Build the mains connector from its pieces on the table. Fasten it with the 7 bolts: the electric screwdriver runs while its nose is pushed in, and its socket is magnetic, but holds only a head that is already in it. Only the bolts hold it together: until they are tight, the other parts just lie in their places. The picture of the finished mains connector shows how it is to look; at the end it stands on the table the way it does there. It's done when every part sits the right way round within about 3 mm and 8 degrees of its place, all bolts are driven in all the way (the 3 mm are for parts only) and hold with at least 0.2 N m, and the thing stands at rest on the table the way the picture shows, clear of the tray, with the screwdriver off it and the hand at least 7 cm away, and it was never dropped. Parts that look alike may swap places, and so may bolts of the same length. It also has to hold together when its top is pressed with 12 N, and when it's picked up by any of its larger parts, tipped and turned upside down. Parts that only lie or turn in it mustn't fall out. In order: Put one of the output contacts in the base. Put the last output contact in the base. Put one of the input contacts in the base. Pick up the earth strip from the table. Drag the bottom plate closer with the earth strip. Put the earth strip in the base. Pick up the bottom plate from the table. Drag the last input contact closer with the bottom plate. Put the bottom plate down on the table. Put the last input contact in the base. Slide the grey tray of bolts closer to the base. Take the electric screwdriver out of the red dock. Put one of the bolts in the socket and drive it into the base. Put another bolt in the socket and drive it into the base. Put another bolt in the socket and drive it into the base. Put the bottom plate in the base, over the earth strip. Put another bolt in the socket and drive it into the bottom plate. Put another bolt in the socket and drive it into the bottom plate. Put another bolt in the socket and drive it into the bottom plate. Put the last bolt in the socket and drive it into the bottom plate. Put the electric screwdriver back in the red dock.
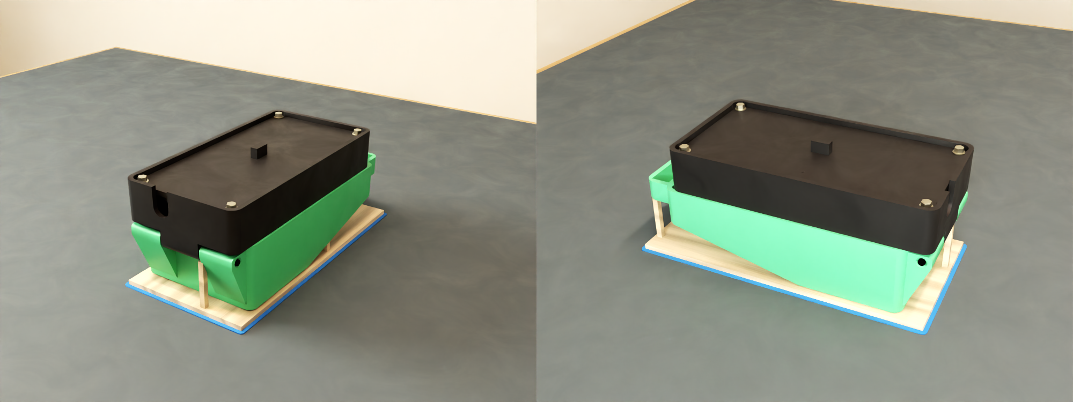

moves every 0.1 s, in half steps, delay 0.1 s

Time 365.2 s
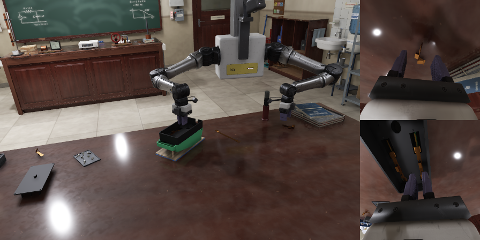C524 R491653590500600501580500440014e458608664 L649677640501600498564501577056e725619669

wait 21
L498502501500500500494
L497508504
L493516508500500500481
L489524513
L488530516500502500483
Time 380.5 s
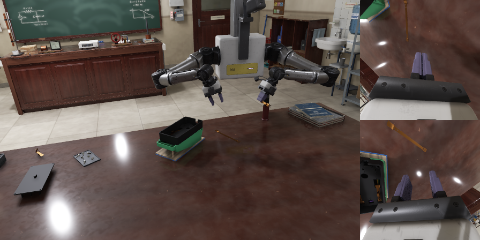C524 R545632611538592498591462486042e463609657 L603644635443581486573558536001e709619651

R567472526497482486500 L428496485486522528500
R565476526495482487500 L429498487486522528500
R561488523496486489500 L429498487486520528500
R551502517497490490500 L429496487486520528500
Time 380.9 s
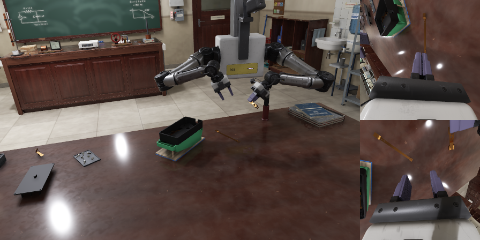C524 R559626616547588501588453500045e469611651 L587643632426566489564575518001e700626648

R538518511499494494500 L431496488487520526500
R528526505499496498505 L441496489489516522500
R519526501 L457498492491512517500
R511518499 L475500496494508510500
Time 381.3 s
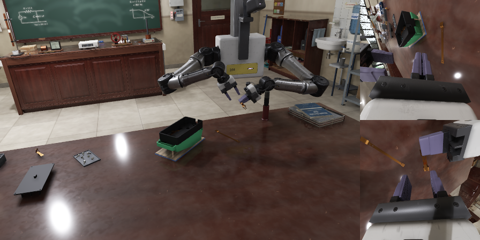C524 R567630619550587502587450504045e473615649 L574642630415552495552586503001e692630645

L490502499498504505500
hold
hold
R500500500
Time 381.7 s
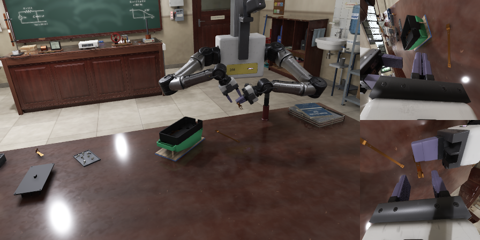C524 R568632618550587502587450504050e473615649 L571642629413549497549587500001e692631645

hold
R500500500500500500503
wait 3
R500500500500500500495
hold
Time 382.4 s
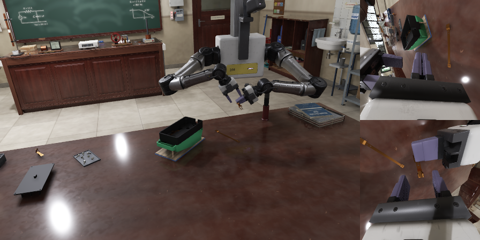C524 R568632618550587502587450504053e473615649 L571642629413549497549587500001e692631645

hold
R500500500500500500504
R500500500500500500514
hold
hold
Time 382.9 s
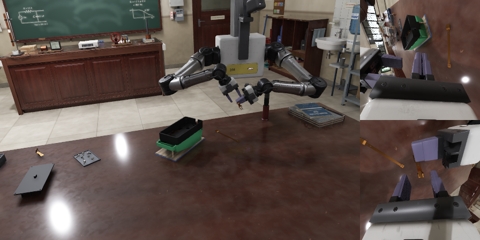C524 R568632618550587502587450504047e473615649 L571642629413549497549587500001e692631645

hold
R500500500500500500494
hold
hold
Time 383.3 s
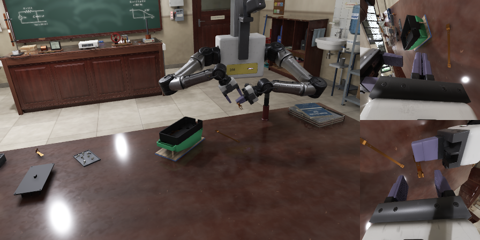C524 R568632618550587502587450504062e473615649 L571642629413549497549587500001e692631645

hold
hold
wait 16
R500502500500500500496
R503506501
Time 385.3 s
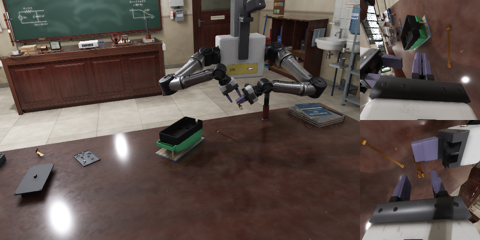C524 R568632618550587502587450504047e473615649 L571642629413549497549587500001e692631645

R504512500500500500484
R509516500
R512520500500502500487
R512522500
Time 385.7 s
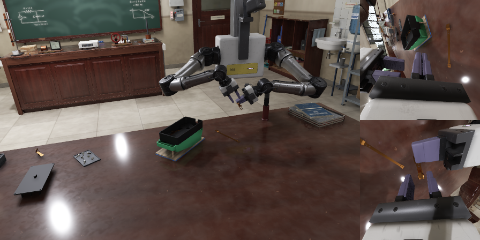C524 R569634618550587502587450504031e474616649 L571642629413549497549587500001e692631645

R510522501498500501500
R510522501
R510518501
R507514501
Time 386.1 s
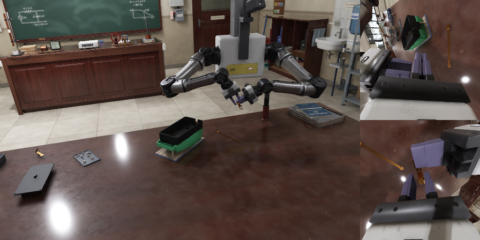C524 R571639619549587501587451504022e476620648 L571642629413549497549587500001e692631645

R504508500500500500503
hold
hold
R500500500500500500475
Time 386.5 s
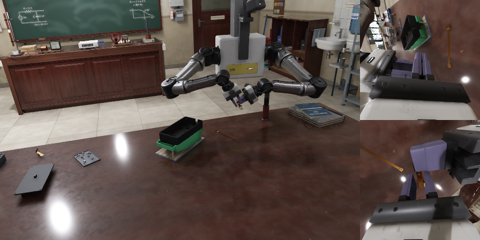C524 R572641619549587501587451504025e476620648 L571642629413549497549587500001e692631645

hold
hold
hold
hold
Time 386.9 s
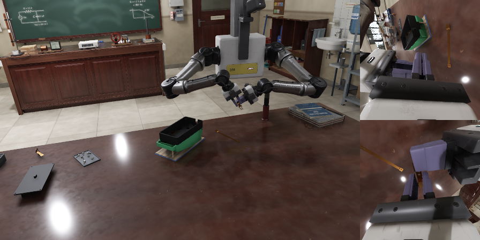C524 R572641619549587501587451504008e476620648 L571642629413549497549587500001e692631645

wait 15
L500500500500500500515
L500500500500500500514
hold
hold
hold
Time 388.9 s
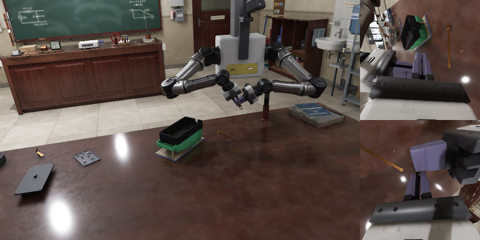C524 R572641619549587501587451504007e476620648 L571642629413549497549587500007e692631645

hold
L503498501
L513492502
L528484500
